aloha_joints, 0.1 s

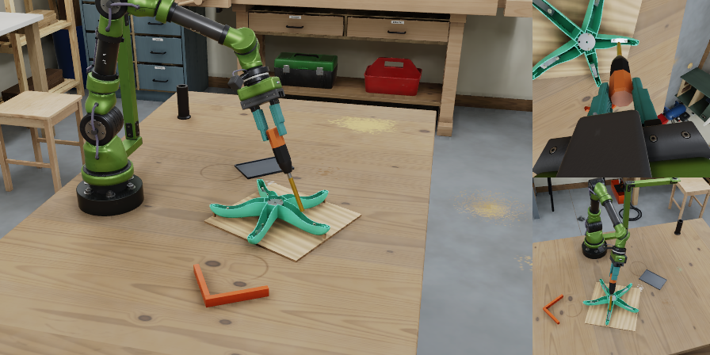R joints -6 7 5 106 -44 58 -75, 440 7 232, 39 -29 -87, 91 0 41, 31. Camera 788 -1380 809, -23 87 -44, 97 25 -1
[-0.109, 0.124, 0.091, 1.854, -0.776, 1.019, -1.308, 0.33]

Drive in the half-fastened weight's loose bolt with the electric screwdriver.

[-0.066, 0.229, 0.083, 1.660, -0.710, 1.163, -1.527, 0.23]
